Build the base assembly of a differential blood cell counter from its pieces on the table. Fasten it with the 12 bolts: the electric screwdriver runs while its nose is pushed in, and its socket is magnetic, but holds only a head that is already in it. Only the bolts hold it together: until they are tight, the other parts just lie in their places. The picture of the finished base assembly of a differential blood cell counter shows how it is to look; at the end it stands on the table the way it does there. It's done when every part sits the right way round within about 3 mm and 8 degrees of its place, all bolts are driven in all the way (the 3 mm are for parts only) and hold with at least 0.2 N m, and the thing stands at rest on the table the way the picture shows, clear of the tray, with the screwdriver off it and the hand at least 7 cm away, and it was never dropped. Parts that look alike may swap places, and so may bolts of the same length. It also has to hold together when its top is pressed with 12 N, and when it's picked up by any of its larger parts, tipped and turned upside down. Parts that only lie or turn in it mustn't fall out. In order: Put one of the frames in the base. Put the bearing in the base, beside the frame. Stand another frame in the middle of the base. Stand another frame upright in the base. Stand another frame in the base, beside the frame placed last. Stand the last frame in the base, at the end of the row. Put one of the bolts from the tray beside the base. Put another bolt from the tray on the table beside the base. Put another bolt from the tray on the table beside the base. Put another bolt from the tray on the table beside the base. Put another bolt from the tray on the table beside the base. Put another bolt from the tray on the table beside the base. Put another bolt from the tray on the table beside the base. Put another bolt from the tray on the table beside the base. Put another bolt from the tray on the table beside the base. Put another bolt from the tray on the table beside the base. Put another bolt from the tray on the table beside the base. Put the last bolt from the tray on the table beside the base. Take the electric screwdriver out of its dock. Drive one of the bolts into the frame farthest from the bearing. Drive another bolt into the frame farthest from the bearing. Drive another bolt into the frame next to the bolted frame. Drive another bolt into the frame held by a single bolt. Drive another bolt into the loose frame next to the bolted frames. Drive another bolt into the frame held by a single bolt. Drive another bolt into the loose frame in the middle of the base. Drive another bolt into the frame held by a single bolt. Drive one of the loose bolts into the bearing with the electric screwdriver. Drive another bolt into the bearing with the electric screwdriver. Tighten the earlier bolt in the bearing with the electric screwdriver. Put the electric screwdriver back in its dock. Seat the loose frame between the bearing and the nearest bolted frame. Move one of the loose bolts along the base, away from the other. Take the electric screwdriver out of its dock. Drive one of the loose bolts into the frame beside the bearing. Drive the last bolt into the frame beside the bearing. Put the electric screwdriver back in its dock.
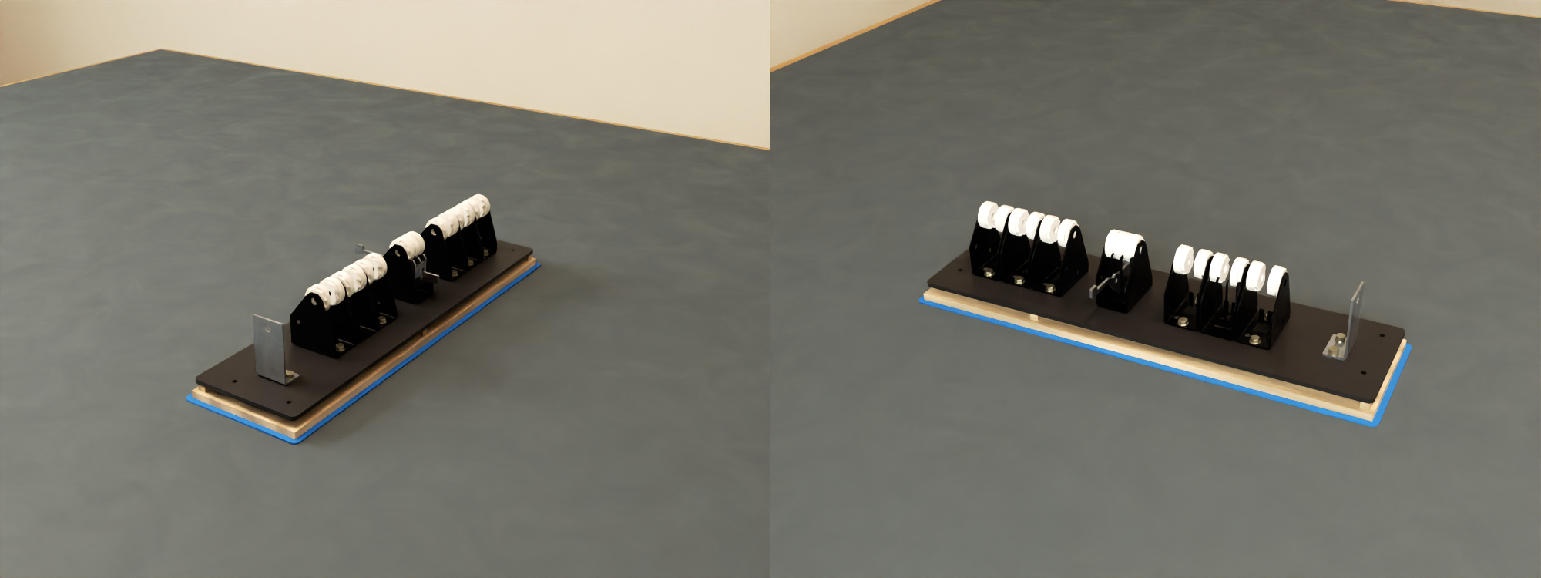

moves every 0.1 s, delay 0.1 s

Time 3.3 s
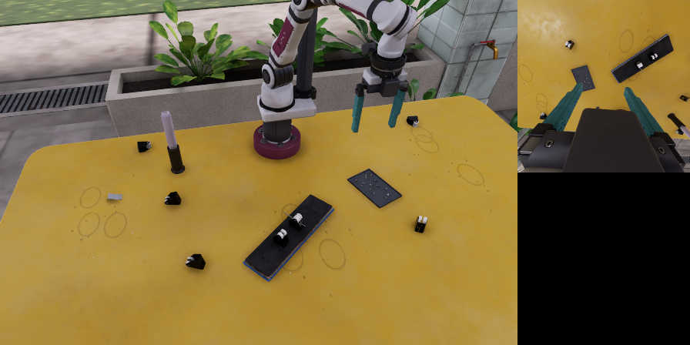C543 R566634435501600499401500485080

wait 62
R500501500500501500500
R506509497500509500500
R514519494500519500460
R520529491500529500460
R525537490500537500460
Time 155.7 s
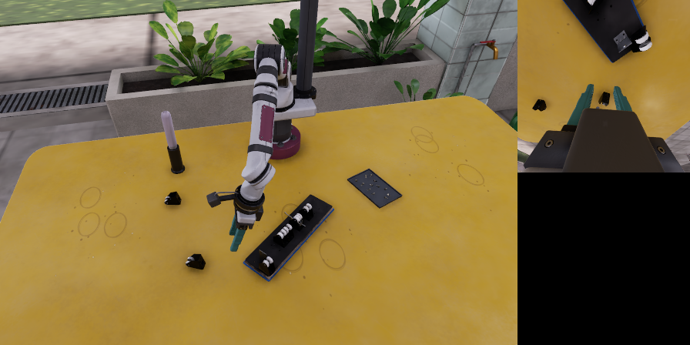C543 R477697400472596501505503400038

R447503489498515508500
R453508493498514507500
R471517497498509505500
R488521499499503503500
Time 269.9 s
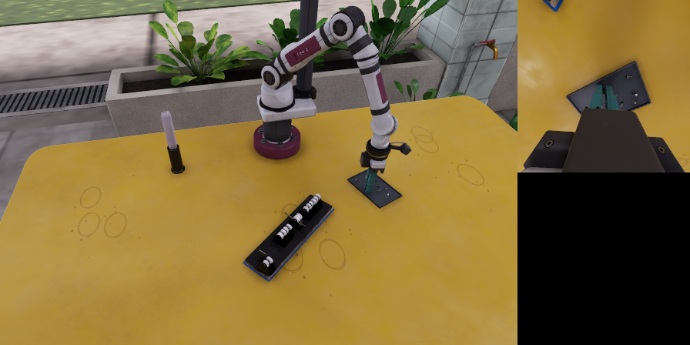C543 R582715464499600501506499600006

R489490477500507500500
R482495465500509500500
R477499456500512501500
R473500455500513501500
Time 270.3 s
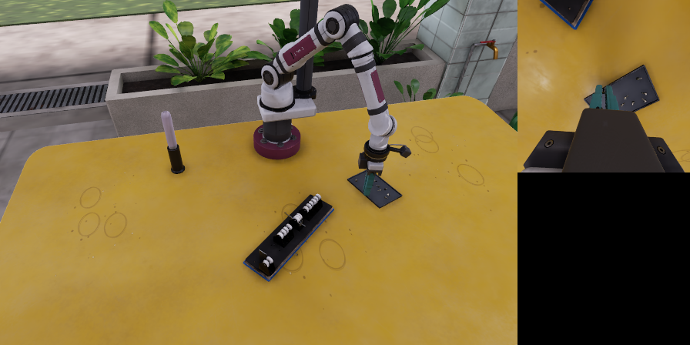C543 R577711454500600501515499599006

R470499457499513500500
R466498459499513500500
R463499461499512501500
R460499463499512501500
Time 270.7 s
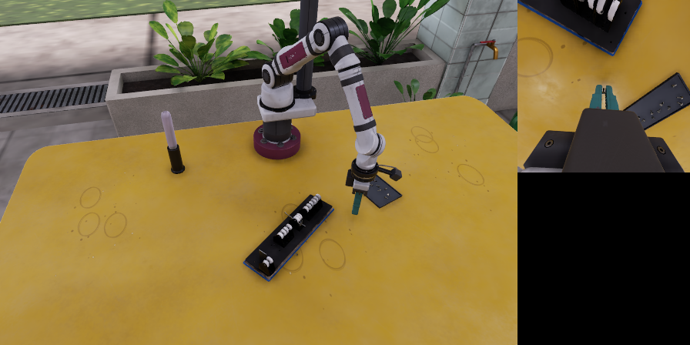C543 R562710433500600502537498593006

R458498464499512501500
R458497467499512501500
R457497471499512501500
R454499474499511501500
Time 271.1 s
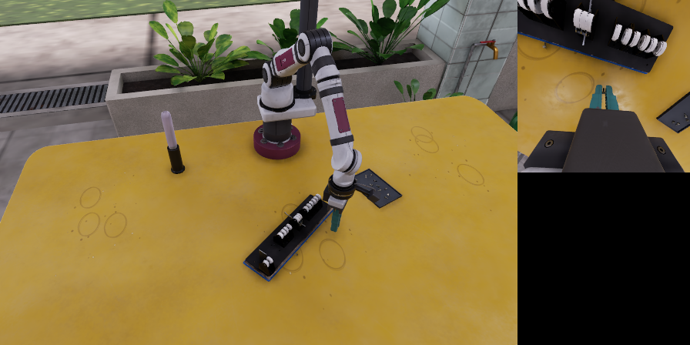C543 R547709420501600502551498586006

R455501476499510501500
R464507482499509501500
R475512489499506501500
R487514495
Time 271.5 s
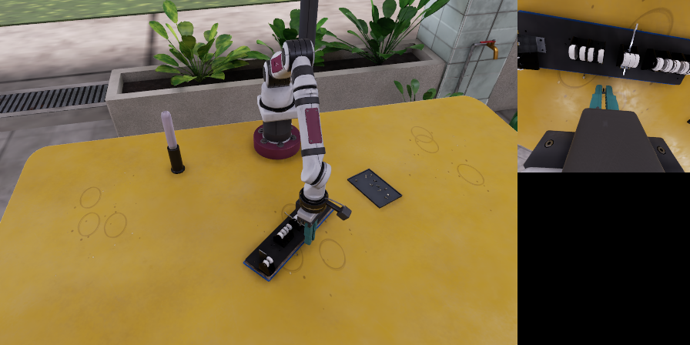C543 R529710410501600502563498577006

R496513498
R499509500
R498505500
R499503500
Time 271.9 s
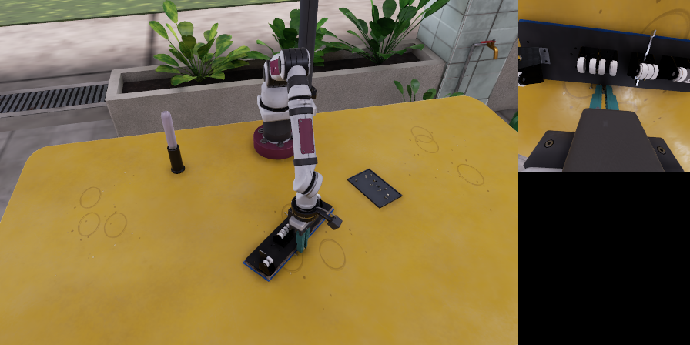C543 R525715408500600502565499576006

R500502500
R500502500
hold
hold
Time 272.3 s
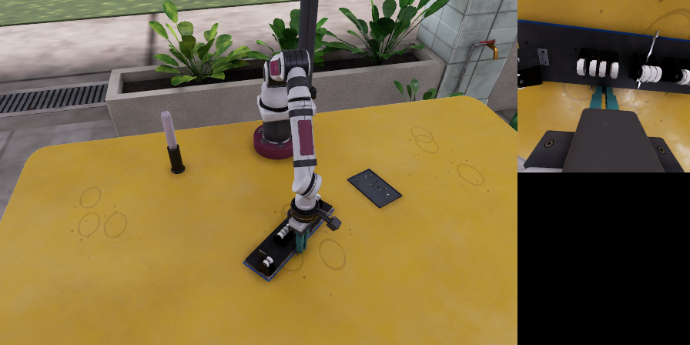C543 R525716408500600501565499576006

R500500500500500500505
hold
hold
hold
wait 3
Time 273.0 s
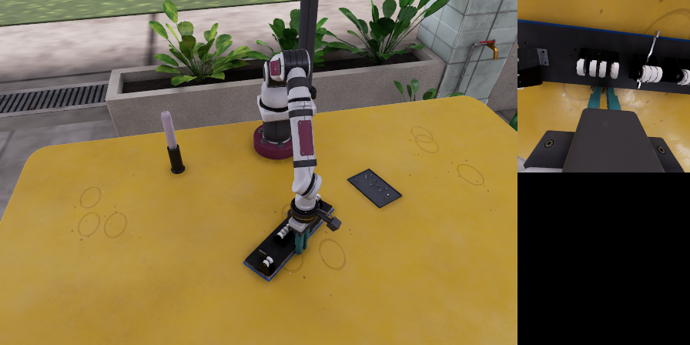C543 R525716408500600501565499576011

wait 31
R500497500
R501491501
R508488503500494500500
R519488506500484500500
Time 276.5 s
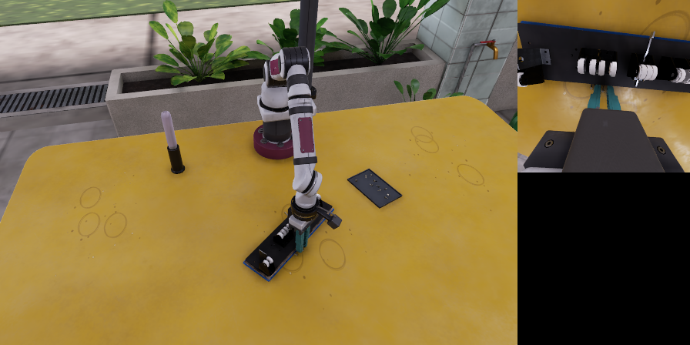C543 R525714409500600501564499577011

R530491511500473500500
R539496516500464500500
R544498519500460500500
R545498523501459500500
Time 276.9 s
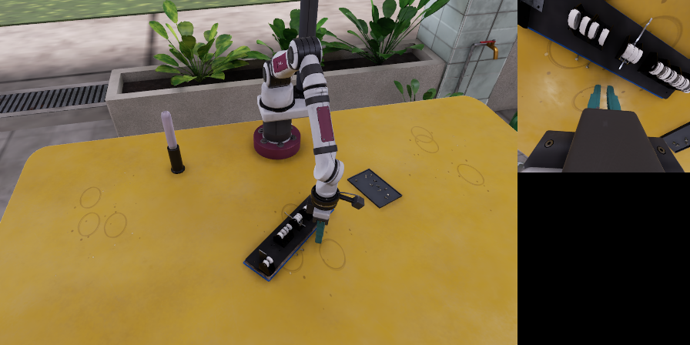C543 R542711415499600500517500599011

R543497526501459500500
R541497527501459499500
R540497529501459499500
R539498531501459499500
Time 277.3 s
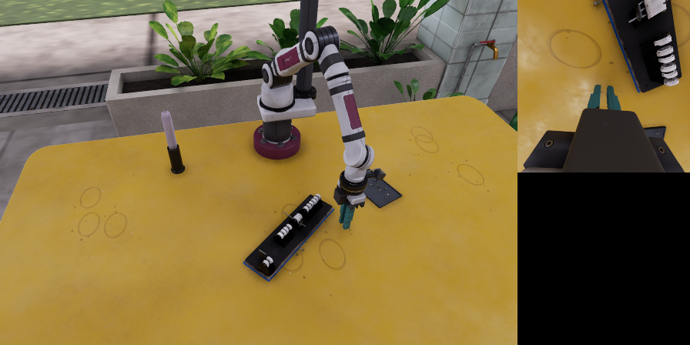C543 R560709427498600499456500590011

R536499532501459499500
R533499534501459500500
R531498535501459500500
R530497536501459499500
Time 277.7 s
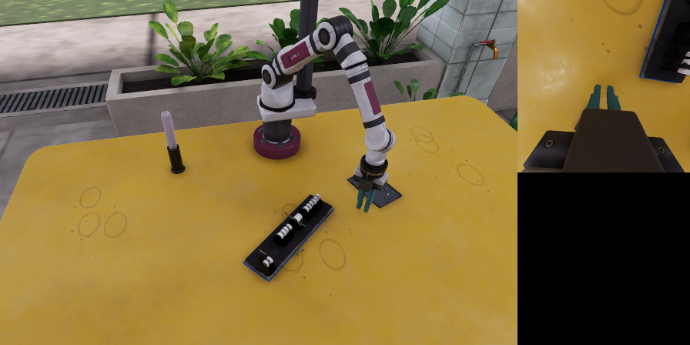C543 R575708442498600499412499547011

R529498537501459499500
R526498536501459500500
R523499536501459500500
R520500537501460500500
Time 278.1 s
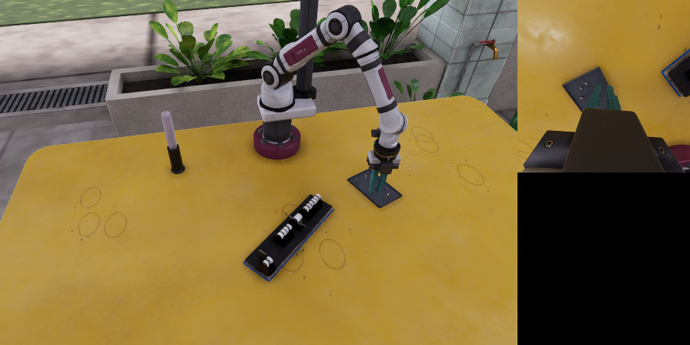C543 R586708456499600498400499495011

R515504530501468500500
R510511520502478500500
R506511511502488499500
hold
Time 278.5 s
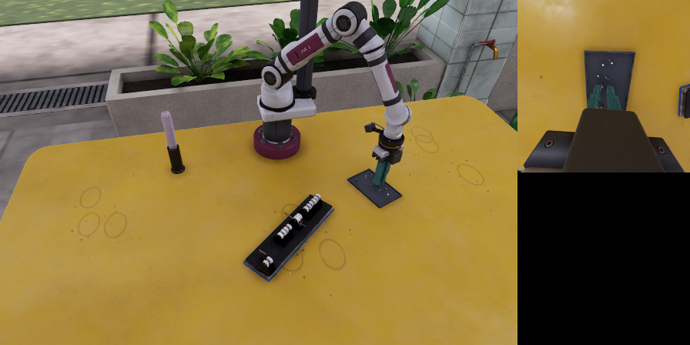C543 R592711467500600499411499454011

R500501501
R500500500500500500500
hold
hold
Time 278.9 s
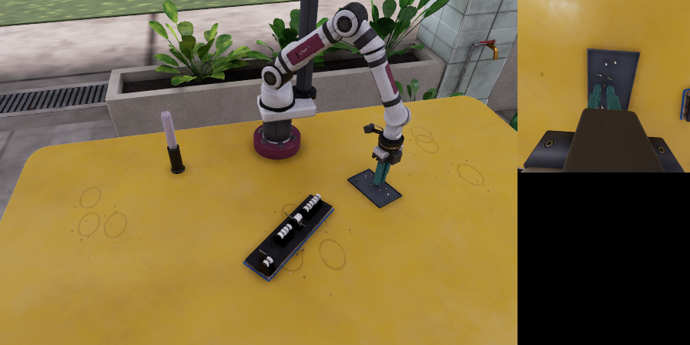C543 R592711468500600499412500452011

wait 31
R500503500500499500500
R500509500500498500500
R500511500500497500500
R500508500
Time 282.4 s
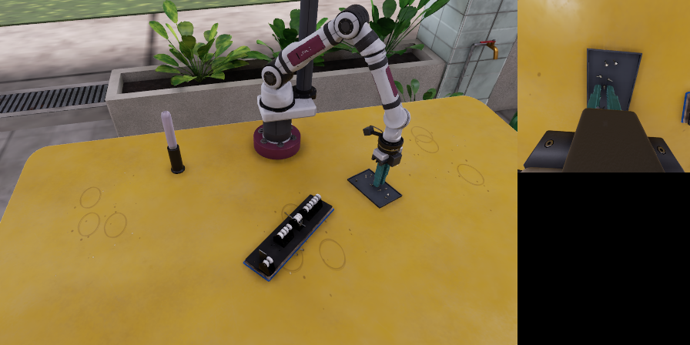C543 R592714468500600499413500450011

R500505499500499500500
R500503499500499500500
hold
R501501500
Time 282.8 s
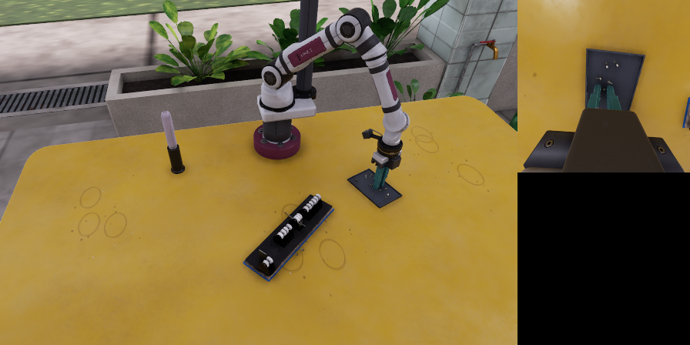C543 R592716467500600499414500449011

R501501500500499500497
hold
hold
R500501500500500500497
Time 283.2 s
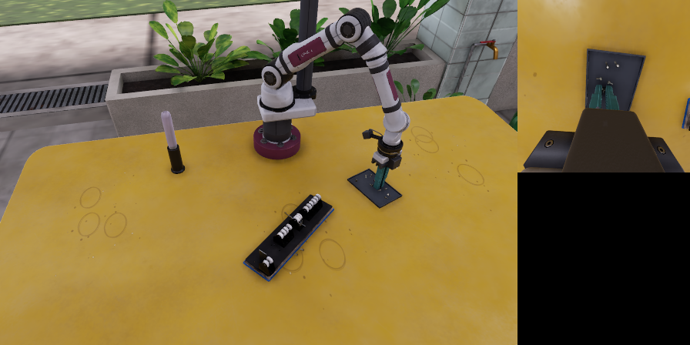C543 R592716467500600499414500448007

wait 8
R500500500
R500496500
R499490498
R495488490500499500500
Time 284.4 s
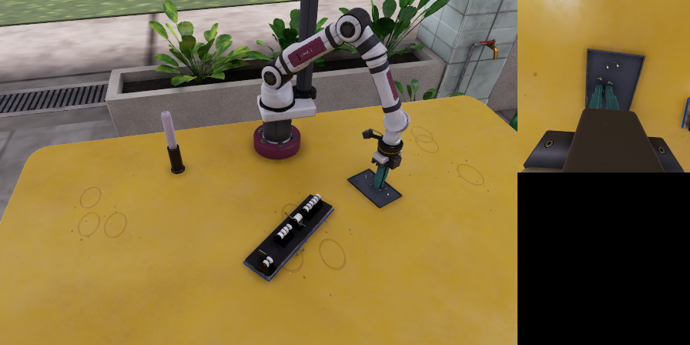C543 R592715467500600499414500448006

R489491480500498500500
R483494469500496500500
R476497461500495500500
R472498458499494500500
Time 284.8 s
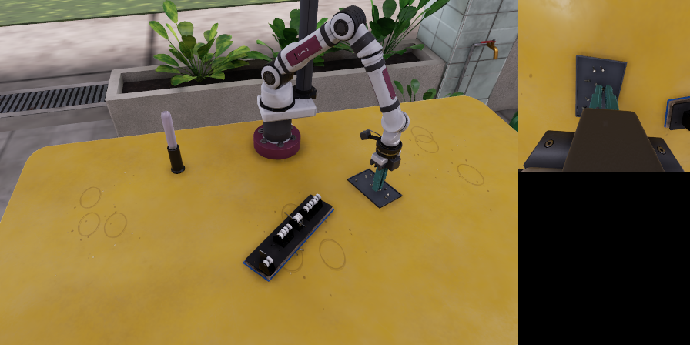C543 R586711457501600500417501444006

R470497459499494500500
R467496461499495501500
R464497464499495501500
R462498466499494501500
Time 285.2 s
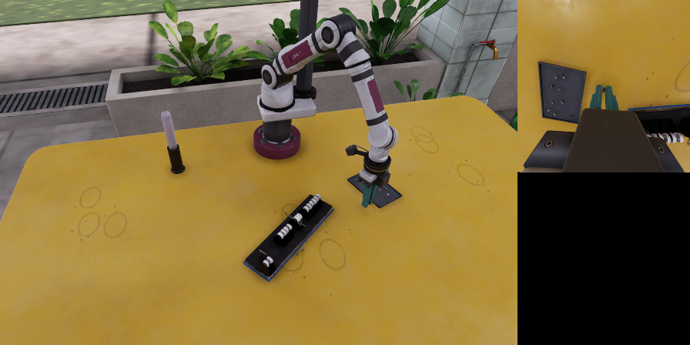C543 R575709441501600500421501439006

R461499468499494501500
R460500470499495501500
R460501471499495501500
R459500473499495501500
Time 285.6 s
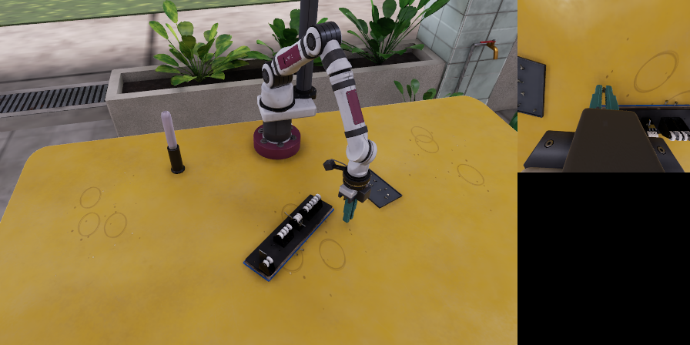C543 R558709427502600500427501432006

R457499475499495501500
R456500478499495501500
R458503481499495501500
R469510488500497501500
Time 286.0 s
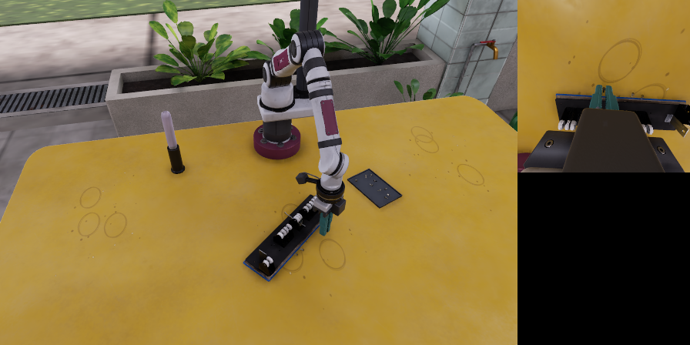C543 R540709416502600500432501427006

R484516495500498501500
R494512499
hold
hold
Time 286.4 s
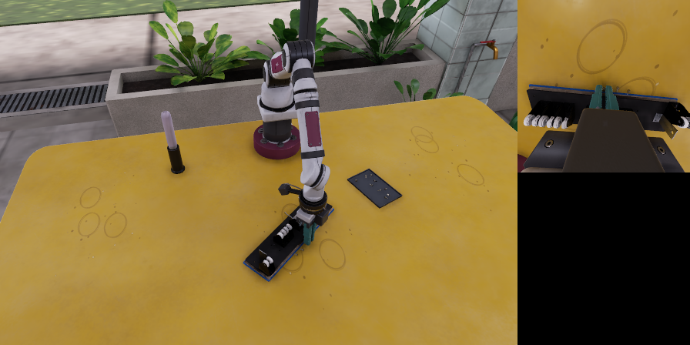C543 R531714413502600500435501424006

hold
hold
R500501500
hold
R500500500
